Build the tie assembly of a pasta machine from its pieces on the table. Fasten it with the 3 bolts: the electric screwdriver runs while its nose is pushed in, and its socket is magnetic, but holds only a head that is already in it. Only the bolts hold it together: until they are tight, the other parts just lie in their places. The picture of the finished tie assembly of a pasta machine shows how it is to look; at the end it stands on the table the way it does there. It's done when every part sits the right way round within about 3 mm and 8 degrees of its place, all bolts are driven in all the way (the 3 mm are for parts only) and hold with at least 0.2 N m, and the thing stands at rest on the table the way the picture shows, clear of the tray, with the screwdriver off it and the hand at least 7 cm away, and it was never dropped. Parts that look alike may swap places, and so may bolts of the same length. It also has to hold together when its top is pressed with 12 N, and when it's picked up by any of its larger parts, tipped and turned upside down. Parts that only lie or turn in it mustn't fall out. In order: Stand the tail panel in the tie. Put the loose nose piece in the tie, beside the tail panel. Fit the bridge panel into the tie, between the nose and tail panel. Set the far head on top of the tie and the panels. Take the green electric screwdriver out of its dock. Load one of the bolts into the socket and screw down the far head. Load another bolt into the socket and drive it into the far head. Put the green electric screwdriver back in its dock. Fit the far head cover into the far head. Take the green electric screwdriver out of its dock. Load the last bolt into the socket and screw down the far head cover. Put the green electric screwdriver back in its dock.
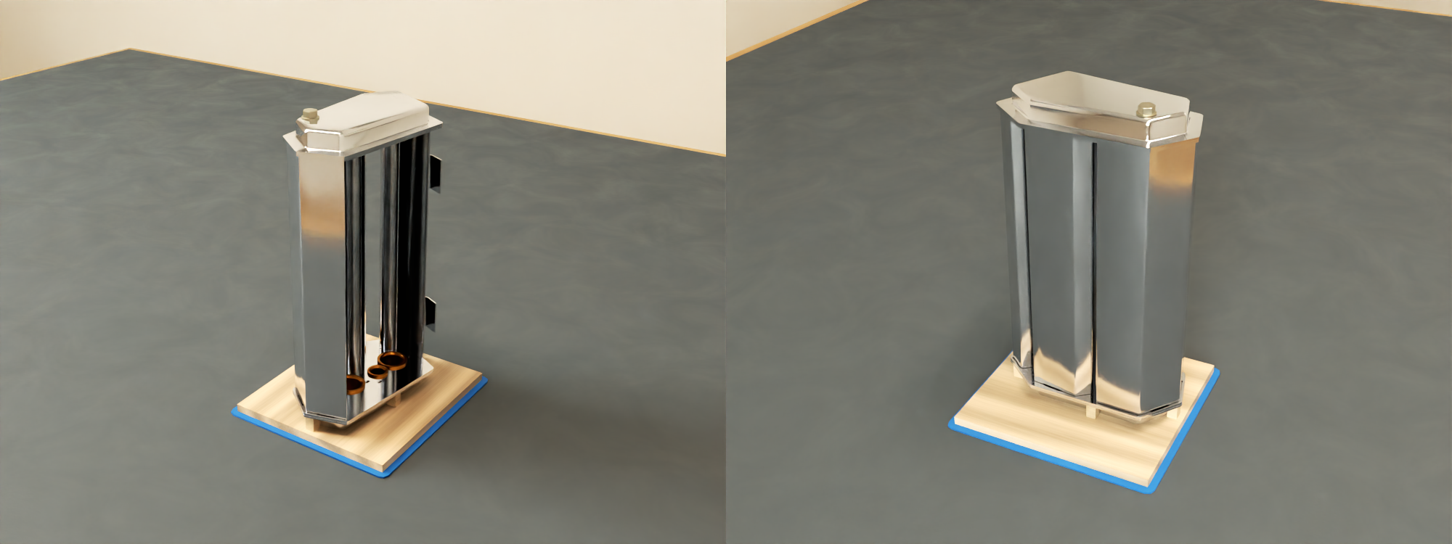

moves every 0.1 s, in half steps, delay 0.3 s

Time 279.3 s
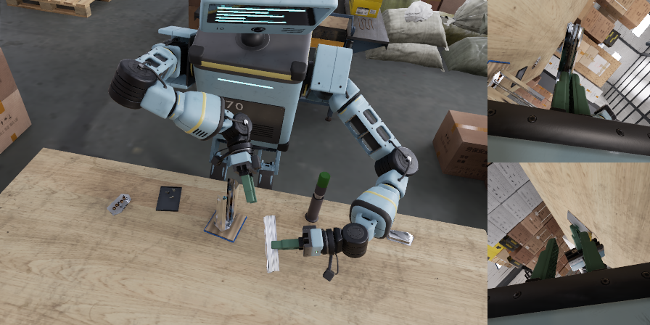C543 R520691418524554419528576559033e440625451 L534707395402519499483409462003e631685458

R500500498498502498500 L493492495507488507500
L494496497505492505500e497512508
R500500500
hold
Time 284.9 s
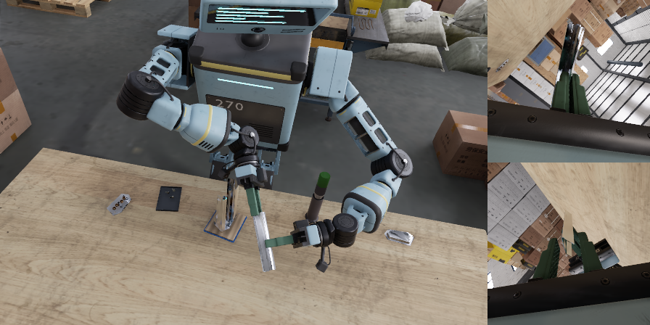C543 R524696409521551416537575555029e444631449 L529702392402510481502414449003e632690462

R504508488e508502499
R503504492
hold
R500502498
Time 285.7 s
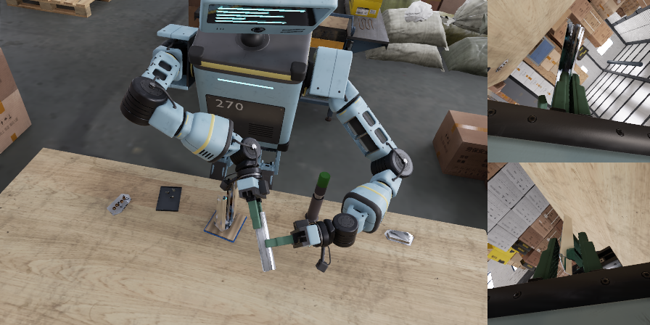C543 R526699402521550416537575555029e446635449 L529702392402510481502414449003e632690462

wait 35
R500500500500500500491
hold
R500500500500500500491
R500500500500500500491
R500500500500500500493
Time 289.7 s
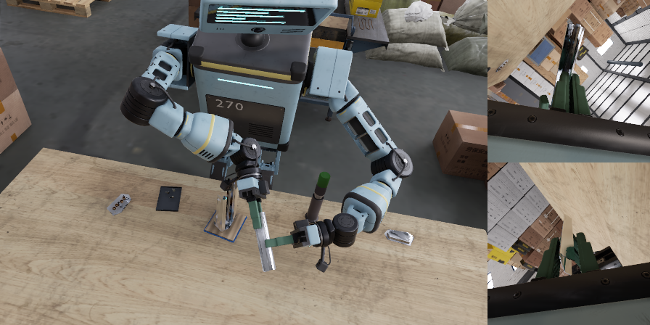C543 R526699402521550416537575555020e446635449 L529702392402510481502414449003e632690462

hold
hold
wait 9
L500500500500500500515
L500500500500500500510
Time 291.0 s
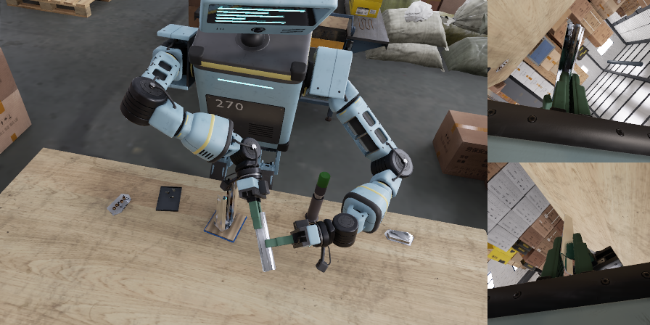C543 R526699402521550416537575554015e446635449 L529702392402510481501414449003e632690462

hold
hold
hold
hold
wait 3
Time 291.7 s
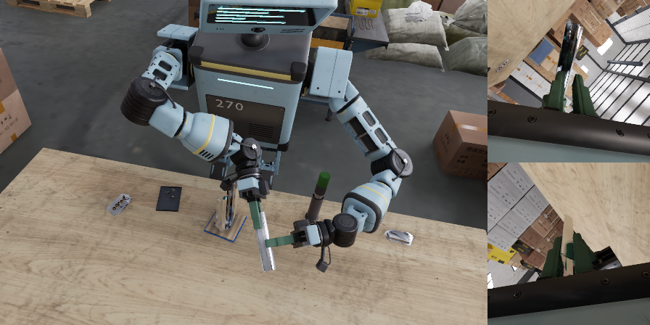C543 R526699402521550416537575555015e446635449 L529702392402510481501414449013e632690462

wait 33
L514498502
L531498506
L549496510
L561494512e528496536
L555494513
L541496509
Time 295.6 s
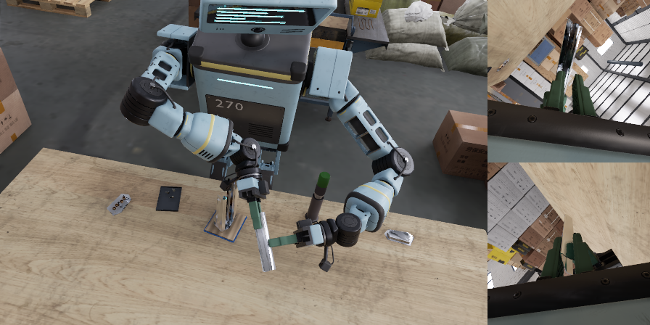C543 R526699402521550416537575555015e446635449 L532702393402510481501414449013e633689464

R500500502502498500500 L524498505
R499496506504494502500
R497494510506492503500
R495494509508490503500
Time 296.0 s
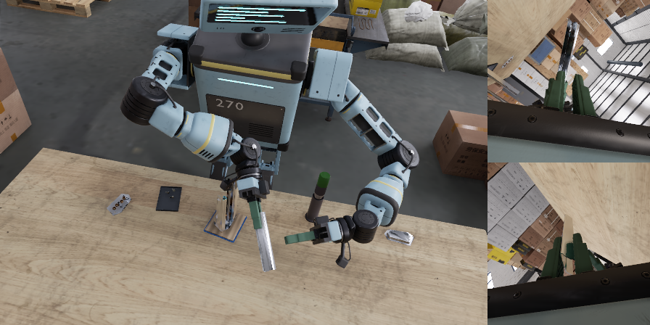C543 R526699402521550416537575555015e446634449 L544700395402510481501414449013e639687471

R494494513510486503500
R495492520511482505500
R493488523515478508500
R490486529519474508500
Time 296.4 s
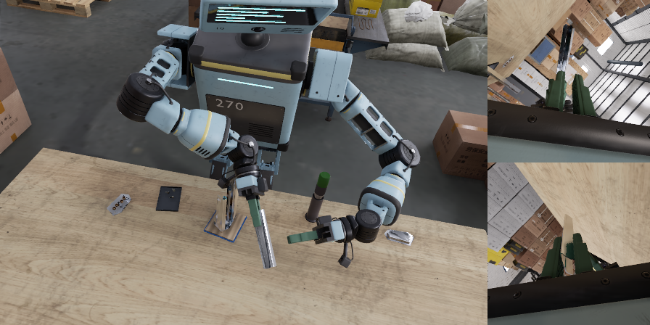C543 R525699404525554420532573560015e443632449 L545700396402510481501414449013e640687471

R488484531521472509500e473442523
R488486533521470511500
R486486532519470512500
R486488532518472514500
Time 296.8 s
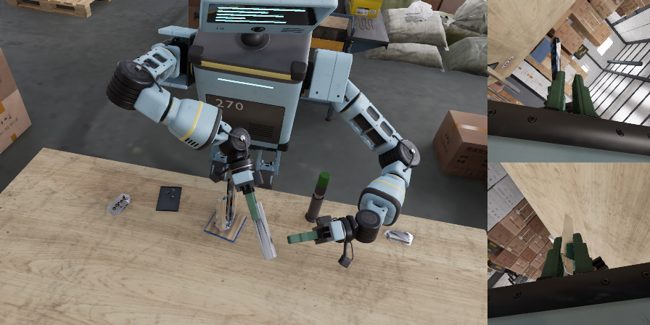C543 R524696409534564432518567572015e437624452 L545700396402510481501414449013e640687471

R486484532516472516500
R486484532516470516500e514436532
R484484530516470516500e495468522
R484484530516472518500
